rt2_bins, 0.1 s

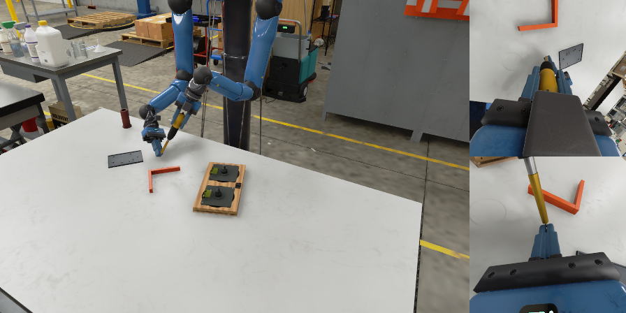R 527 -124 32, 60 60 -53, 80 -44 40, 1. L 505 -25 190, 32 -41 -85, 30 -81 50, 31. Base. Camera 1494 615 791, -78 -30 -55, -37 93 1

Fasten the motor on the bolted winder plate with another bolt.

0 127 129 128 131 121 115 255 128 128 128 128 128 128 255 128 128 128
